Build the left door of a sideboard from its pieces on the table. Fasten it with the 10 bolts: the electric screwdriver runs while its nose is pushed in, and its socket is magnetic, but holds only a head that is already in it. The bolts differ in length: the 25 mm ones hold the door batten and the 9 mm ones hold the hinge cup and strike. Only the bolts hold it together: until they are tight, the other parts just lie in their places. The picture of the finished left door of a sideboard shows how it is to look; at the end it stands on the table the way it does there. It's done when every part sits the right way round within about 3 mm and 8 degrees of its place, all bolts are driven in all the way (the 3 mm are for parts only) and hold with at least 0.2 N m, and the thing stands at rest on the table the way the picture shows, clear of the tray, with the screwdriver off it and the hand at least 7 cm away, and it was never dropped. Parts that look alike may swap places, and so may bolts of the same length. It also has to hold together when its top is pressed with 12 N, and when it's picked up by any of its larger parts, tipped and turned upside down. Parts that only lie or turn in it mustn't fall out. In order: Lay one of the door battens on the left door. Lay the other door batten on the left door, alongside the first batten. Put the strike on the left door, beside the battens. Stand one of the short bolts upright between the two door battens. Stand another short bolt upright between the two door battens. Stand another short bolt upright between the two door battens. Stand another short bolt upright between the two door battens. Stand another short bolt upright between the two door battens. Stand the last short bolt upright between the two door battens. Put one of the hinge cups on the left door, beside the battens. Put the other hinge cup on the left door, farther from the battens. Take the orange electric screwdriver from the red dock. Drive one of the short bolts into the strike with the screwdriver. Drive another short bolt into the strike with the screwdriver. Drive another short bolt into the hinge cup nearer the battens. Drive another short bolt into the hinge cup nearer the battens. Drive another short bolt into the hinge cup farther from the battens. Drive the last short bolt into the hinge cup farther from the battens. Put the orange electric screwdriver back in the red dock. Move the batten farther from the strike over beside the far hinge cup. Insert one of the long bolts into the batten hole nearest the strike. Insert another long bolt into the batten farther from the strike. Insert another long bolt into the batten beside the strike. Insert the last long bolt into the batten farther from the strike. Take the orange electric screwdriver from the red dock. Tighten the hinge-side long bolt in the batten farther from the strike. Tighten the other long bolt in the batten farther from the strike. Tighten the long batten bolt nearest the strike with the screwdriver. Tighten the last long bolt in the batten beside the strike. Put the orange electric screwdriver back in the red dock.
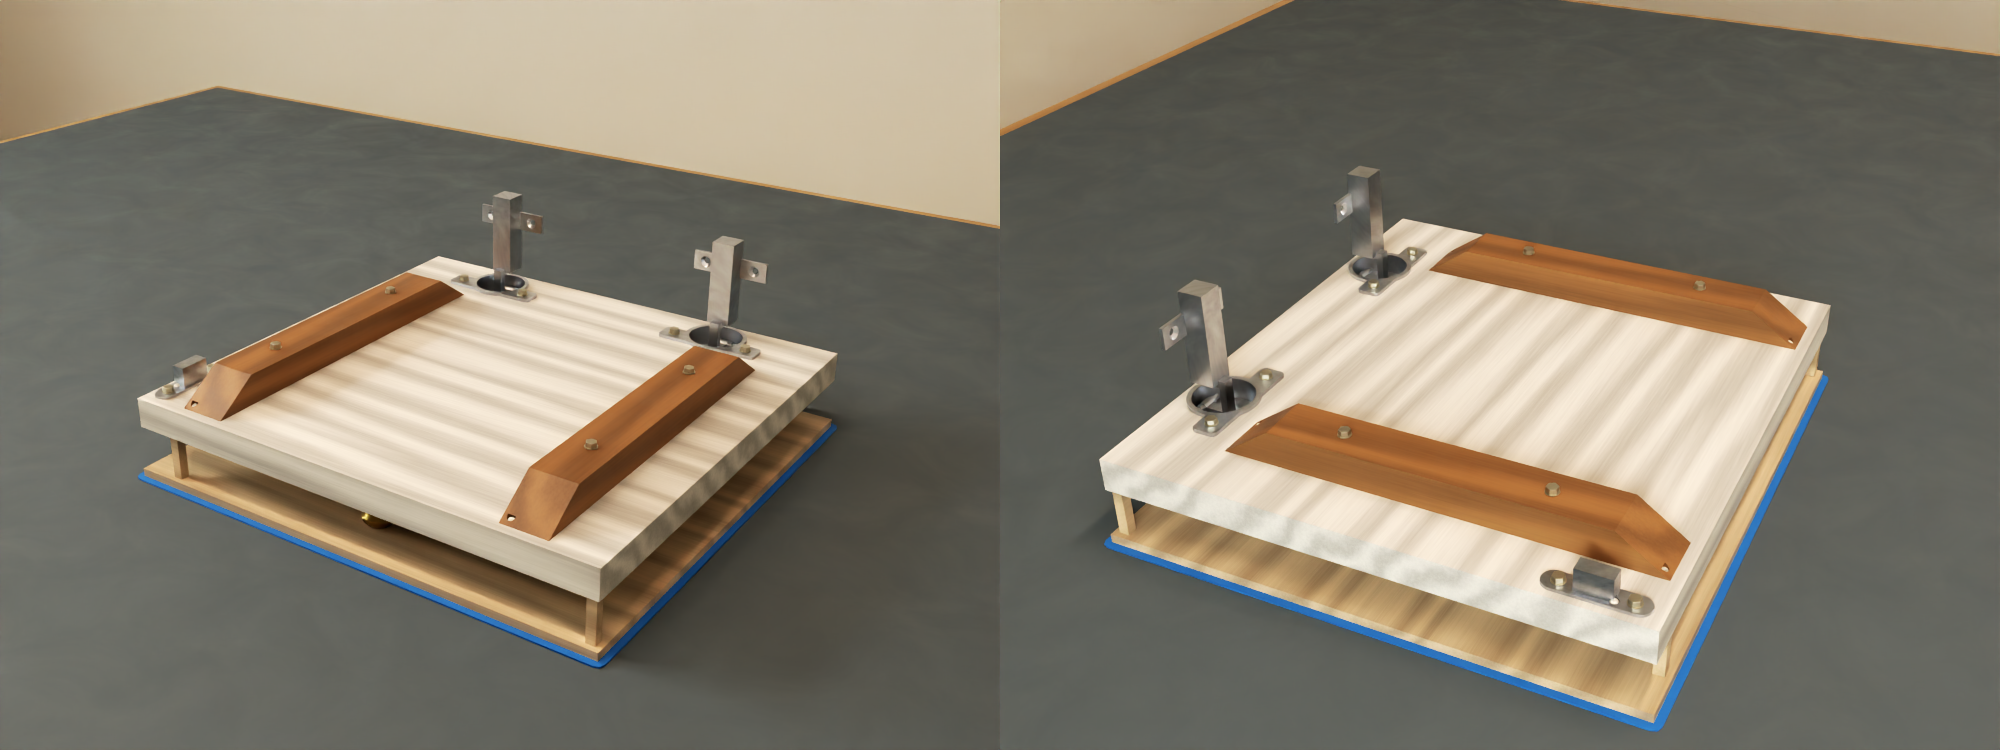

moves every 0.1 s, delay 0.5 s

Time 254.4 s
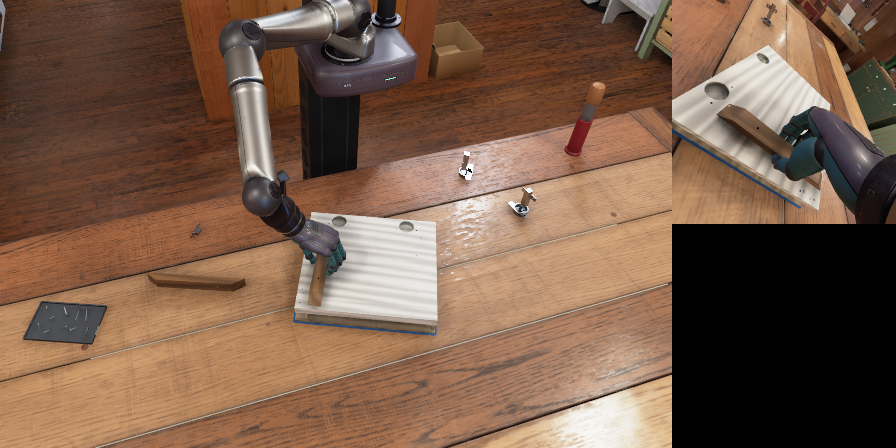C547 R496754460500600500600500497023t516529623i520567625m504567625r488565622l472565610e453666536

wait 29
R501499501501499499500t499518495
R501499501502498499500
R501501501
R501502501t500518494i500489497m500497499
hold
Rr500497499
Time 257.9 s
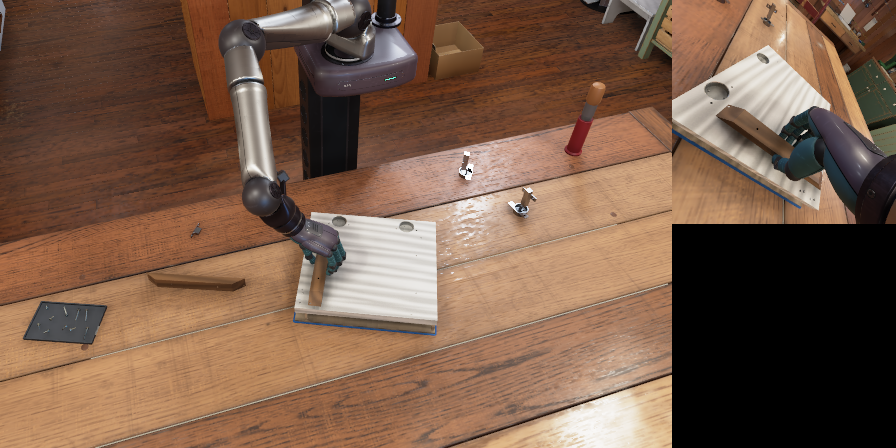C547 R496754460501600500600499498023t516529624i520567625m504566625r488565622l472565610e453666536

hold
hold
hold
hold
hold
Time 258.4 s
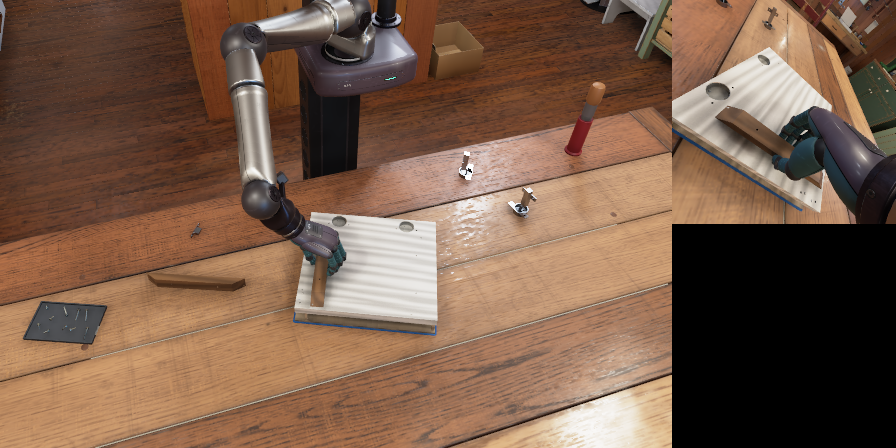C547 R496755460501600502600499499023t515529624i521567625m504566625r487565622l472565610e454668535

hold
hold
hold
hold
hold
hold
hold
Rt501518495
hold
hold
Rt501518494
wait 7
